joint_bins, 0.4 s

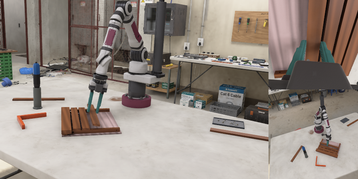R joints -5 33 120 -28 25 -28, 375 1 53, 15 -12 -98, 73 -66 19, 30. Camera 1323 849 468, -81 -53 -24, -56 83 5

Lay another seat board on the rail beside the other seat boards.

128 130 128 126 126 131 0
